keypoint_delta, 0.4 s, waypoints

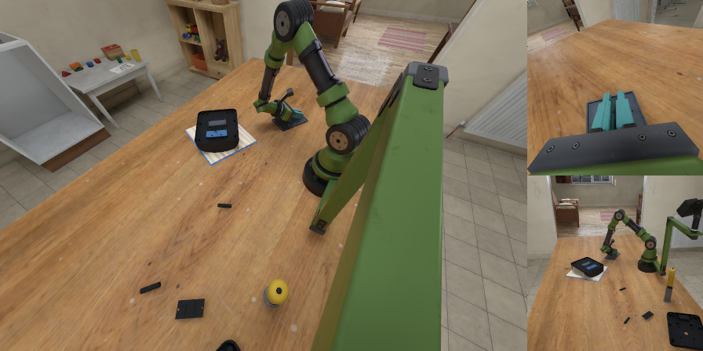R 171 510 731, 81 46 36, 40 0 -91, 11. Camera 537, 0 81 59, 100 0 0

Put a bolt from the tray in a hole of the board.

R500505500500500500500501500
